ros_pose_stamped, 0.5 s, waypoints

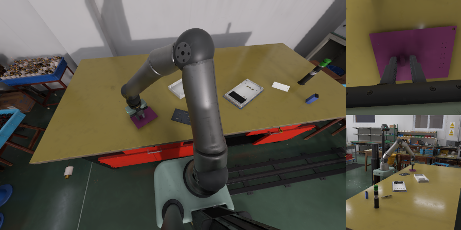R 423 276 30, 0 0 -100, 50 -87 0, 24. Base. Camera 2 139 644, 55 -9 -83, -16 -99 0
pose: {position: {x: 0.4233, y: 0.2757, z: 0.0305}, orientation: {x: 0.967, y: 0.256, z: 0.002, w: 0.000}}
gripper: {position: 0.0236}
base: {forward: 0.0000, left: 0.0000, turn_left: 0.000}

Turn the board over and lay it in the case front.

pose: {position: {x: 0.4241, y: 0.2756, z: 0.0271}, orientation: {x: 0.967, y: 0.256, z: 0.002, w: 0.000}}
gripper: {position: 0.0000}
base: {forward: 0.0000, left: -0.0002, turn_left: 0.000}
